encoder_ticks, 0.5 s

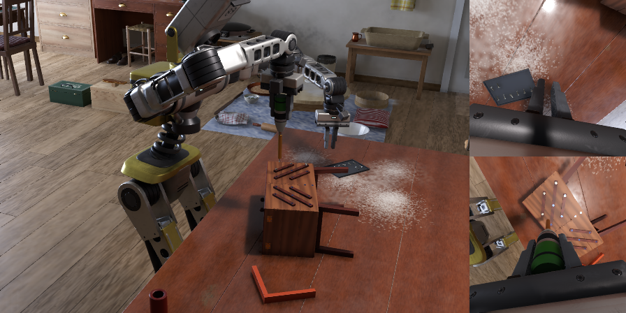R joints 122 18 -94 98 -58 87 -10, 363 4 349, 0 8 -100, 100 0 0, 37. L joints 84 73 -90 109 -93 83 -22, 401 339 140, 2 -4 -100, -85 -52 1, 12. Torso joints 392. Base. Camera 987 -1352 885, -45 79 -41, 86 50 2
3434,2249,983,3166,1385,3042,1936,37,3005,2879,1024,3291,995,2993,1796,12,392,0,0,2048

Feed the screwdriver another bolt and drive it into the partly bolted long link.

3431,2252,962,3170,1373,3074,1927,0,2928,2925,1009,3112,979,2919,1799,12,392,0,0,2048
